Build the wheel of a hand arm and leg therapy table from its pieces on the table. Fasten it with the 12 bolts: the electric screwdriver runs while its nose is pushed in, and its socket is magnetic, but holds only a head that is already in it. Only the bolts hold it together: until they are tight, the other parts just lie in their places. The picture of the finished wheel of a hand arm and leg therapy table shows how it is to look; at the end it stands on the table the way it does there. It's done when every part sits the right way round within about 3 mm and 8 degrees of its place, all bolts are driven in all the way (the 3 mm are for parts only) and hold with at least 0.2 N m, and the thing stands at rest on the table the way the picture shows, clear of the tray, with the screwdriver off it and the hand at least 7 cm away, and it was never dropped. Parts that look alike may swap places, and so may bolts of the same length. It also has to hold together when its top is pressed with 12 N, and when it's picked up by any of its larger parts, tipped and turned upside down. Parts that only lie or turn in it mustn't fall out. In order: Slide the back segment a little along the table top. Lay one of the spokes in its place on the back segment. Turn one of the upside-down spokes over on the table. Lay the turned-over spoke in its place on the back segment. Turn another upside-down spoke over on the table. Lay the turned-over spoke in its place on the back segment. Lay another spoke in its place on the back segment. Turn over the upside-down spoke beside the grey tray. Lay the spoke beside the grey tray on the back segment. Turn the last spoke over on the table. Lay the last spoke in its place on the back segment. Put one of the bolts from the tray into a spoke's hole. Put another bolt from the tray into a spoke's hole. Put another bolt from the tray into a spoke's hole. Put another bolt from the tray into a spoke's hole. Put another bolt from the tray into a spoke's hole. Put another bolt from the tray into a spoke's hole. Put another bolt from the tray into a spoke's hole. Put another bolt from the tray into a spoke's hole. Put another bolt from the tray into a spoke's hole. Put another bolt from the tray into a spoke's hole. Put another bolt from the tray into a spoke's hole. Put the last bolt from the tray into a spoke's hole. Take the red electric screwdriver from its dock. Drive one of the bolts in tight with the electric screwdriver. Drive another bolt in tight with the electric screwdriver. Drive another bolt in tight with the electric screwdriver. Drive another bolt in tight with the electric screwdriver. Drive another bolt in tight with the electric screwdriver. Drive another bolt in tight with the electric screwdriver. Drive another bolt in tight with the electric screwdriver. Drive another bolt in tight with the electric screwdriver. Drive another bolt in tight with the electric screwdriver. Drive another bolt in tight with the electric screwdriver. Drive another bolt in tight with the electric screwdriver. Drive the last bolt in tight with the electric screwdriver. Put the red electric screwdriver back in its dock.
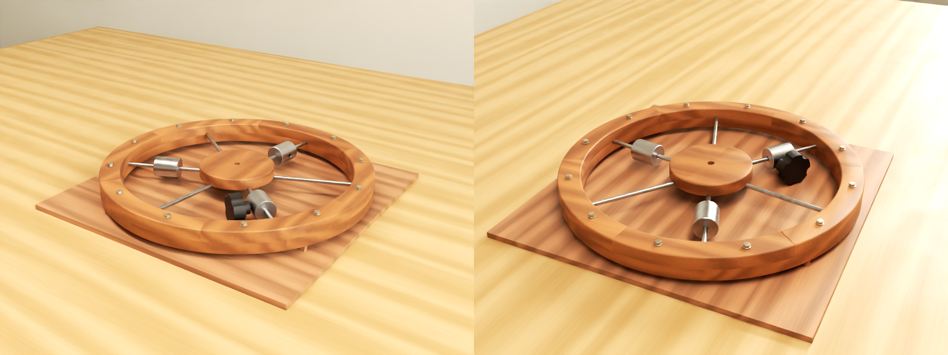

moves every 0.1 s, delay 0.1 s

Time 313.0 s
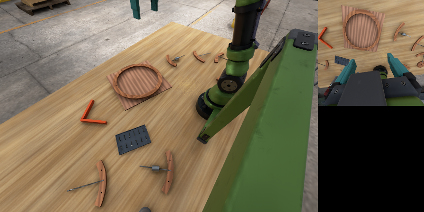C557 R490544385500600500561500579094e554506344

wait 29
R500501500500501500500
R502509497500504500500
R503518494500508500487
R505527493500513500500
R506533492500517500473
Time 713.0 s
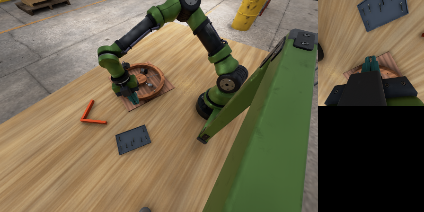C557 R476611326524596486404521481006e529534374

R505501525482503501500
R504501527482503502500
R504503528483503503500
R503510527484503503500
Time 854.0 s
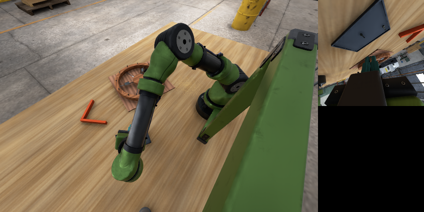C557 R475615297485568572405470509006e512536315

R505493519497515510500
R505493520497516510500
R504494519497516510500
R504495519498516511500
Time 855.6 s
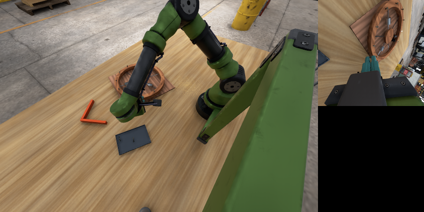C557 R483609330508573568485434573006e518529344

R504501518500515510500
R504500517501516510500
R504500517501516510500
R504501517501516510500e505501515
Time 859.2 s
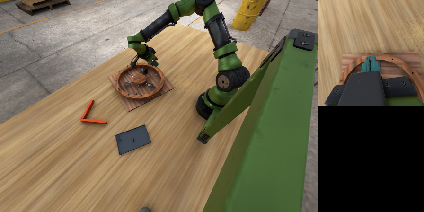C557 R498616400539582542565507425006e545535386

R500508503500500500500
hold
hold
hold
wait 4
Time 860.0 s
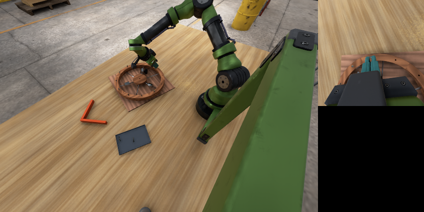C557 R498618401539582542565507425006e544537387

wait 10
R500501500
R500504499499500500500
R501509499498500499500e495500497
R501509500
R500505500499500499500
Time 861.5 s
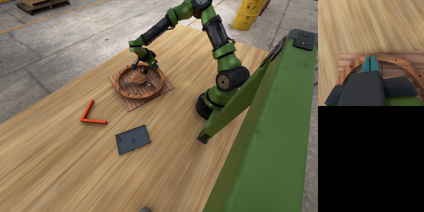C557 R498621401540582540565505424006e543537387

hold
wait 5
R500501500
R500502500
R500503500
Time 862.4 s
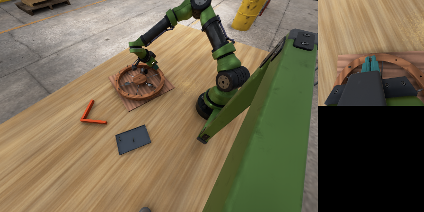C557 R498622401541582540565504424006e543537387

hold
R500502500
R500501500500500500507
R500501500
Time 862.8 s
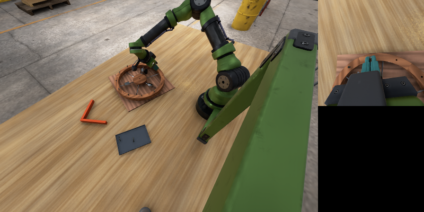C557 R498623401541582540565504424006e542538387

hold
hold
hold
hold
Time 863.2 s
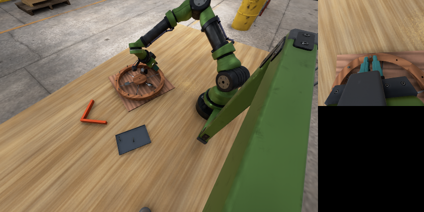C557 R498623401541582540565504424013e542538387

hold
hold
hold
hold
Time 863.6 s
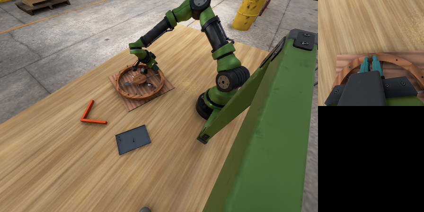C557 R498623401541582540565504424013e542538387

hold
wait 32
R500497500
R500490497500499499500
R499484492499496498500
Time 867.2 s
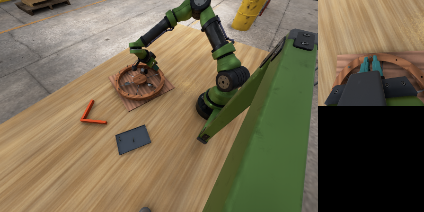C557 R498620400541582540566503425013e543537386

R497483486497490496500
R496485482495485494505
R496488481495483493500
R496491480495483493503
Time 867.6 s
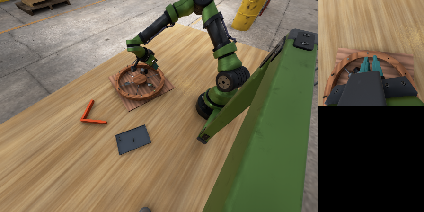C557 R497614392539581544581493442018e542531382

R495494480495484492500
R495495480495484492500
R496495480495484492500
R496495480495484492500
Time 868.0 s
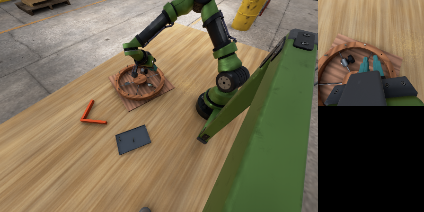C557 R495612384537580547591479464016e539529377

R496496481495484492500
R496496481495483492503
R497497481495483492500e495498494
R497497482496484492504
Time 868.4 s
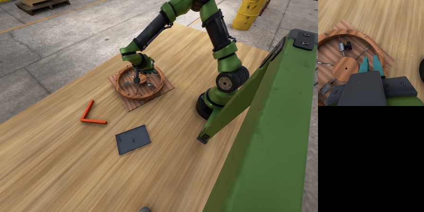C557 R493610376535579550594467487016e537527373

R496498482496484492500
R496498482496484492505
R496498483496484492500
R497499483496484491506
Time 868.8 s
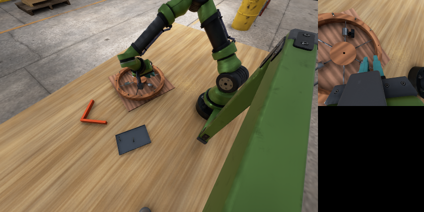C557 R492609368532578553589456512016e534526369

R497499482496484491500
R497499482496484491500e493501493
R497499483496484491500
R497500484496484491500
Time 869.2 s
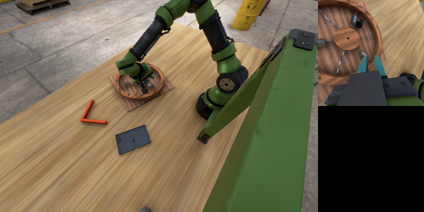C557 R491609361529577556576446535022e531526365

R496500484497484491500
R496500483497484491505
R496499483497484491500
R497499483497484491500
